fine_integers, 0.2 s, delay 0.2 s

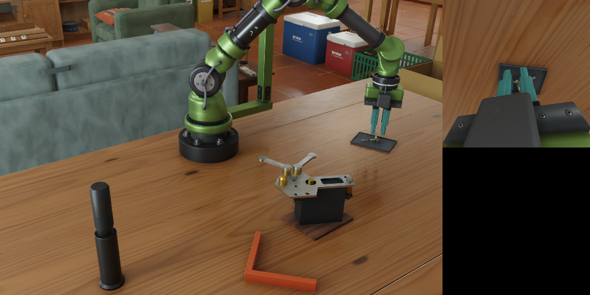R 266 386 69, 2 -2 -100, -75 -67 0, 15. Camera 1062 -653 647, -74 49 -46, 55 84 0
26646,38592,6859,28540,-12783,416,1534

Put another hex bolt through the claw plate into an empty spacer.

25559,41589,4485,29374,-11123,92,1534
